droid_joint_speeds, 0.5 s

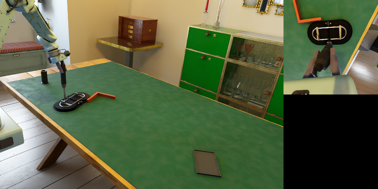R joints -16 27 12 112 -54 56 -79, 508 134 197, 19 -33 -93, -87 -50 0, 28. Torso joints 493. Base. Camera -91 -993 640, 69 59 -42, 68 -73 8

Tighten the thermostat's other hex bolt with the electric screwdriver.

[-0.01, 0.01, -0.01, 0.01, -0.02, -0.02, 0.03, 1.00, 0.000, 0.000, 0.000, 0.000]
